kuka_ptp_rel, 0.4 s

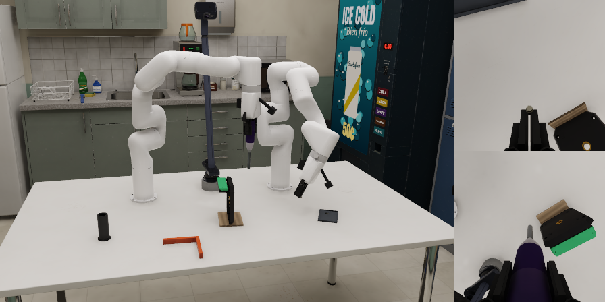R joints 37 5 24 88 -2 87 12, 314 101 370, 0 0 -100, 76 -65 0, 35. L joints -7 -12 -3 153 35 49 14, 383 301 107, 0 -45 -89, 76 -58 30, 2. Camera 1999 -380 785, -94 21 -28, 22 98 0

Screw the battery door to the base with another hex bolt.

R: GRIP(0.4)
L: PTP_REL {A1 3.90, A2 0.16, A3 -2.49, A4 -0.92, A5 3.48, A6 6.01, A7 -28.76}
L: GRIP(0.2)
